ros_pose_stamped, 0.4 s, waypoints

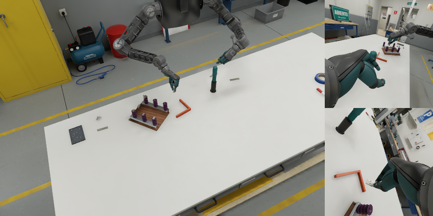R 547 -256 186, 38 -19 -91, 62 78 10, 0, tips 16 38 124, 17 51 125, 6 45 63, -10 43 56. L 417 154 217, -42 -56 -71, -76 64 -6, 19, tips 16 -23 124, 15 -71 125, 6 -44 74, -10 -40 66. Base. Camera 1788 -666 1340, -68 17 -71, 32 94 -8
right_pose: {position: {x: 0.5473, y: -0.2555, z: 0.1863}, orientation: {x: 0.334, y: 0.917, z: -0.025, w: 0.216}}
right_gripper: {position: 0.0000}
right_thumb: {thumb_x: 0.0158, thumb_y: 0.0378, thumb_z: 0.1244}
right_index: {index_x: 0.0170, index_y: 0.0513, index_z: 0.1255}
right_middle: {middle_x: 0.0063, middle_y: 0.0450, middle_z: 0.0626}
right_ring: {ring_x: -0.0101, ring_y: 0.0428, ring_z: 0.0555}
left_pose: {position: {x: 0.4168, y: 0.1541, z: 0.2173}, orientation: {x: 0.379, y: -0.843, z: 0.185, w: 0.334}}
left_gripper: {position: 0.0187}
left_thumb: {thumb_x: 0.0155, thumb_y: -0.0235, thumb_z: 0.1238}
left_index: {index_x: 0.0154, index_y: -0.0707, index_z: 0.1253}
left_middle: {middle_x: 0.0059, middle_y: -0.0436, middle_z: 0.0737}
left_ring: {ring_x: -0.0101, ring_y: -0.0400, ring_z: 0.0659}
base: {forward: 0.0000, left: 0.0000, turn_left: 0.000}

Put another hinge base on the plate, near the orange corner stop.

right_pose: {position: {x: 0.5819, y: -0.3243, z: 0.1842}, orientation: {x: 0.409, y: 0.909, z: -0.013, w: 0.084}}
right_gripper: {position: 0.0006}
right_thumb: {thumb_x: 0.0183, thumb_y: 0.0509, thumb_z: 0.1201}
right_index: {index_x: 0.0180, index_y: 0.0453, index_z: 0.1225}
right_middle: {middle_x: 0.0063, middle_y: 0.0450, middle_z: 0.0625}
right_ring: {ring_x: -0.0101, ring_y: 0.0429, ring_z: 0.0556}
left_pose: {position: {x: 0.4164, y: 0.1544, z: 0.2170}, orientation: {x: 0.379, y: -0.843, z: 0.185, w: 0.334}}
left_gripper: {position: 0.0184}
left_thumb: {thumb_x: 0.0158, thumb_y: -0.0241, thumb_z: 0.1239}
left_index: {index_x: 0.0153, index_y: -0.0706, index_z: 0.1254}
left_middle: {middle_x: 0.0059, middle_y: -0.0438, middle_z: 0.0740}
left_ring: {ring_x: -0.0101, ring_y: -0.0400, ring_z: 0.0660}
base: {forward: 0.0001, left: 0.0000, turn_left: 0.000}
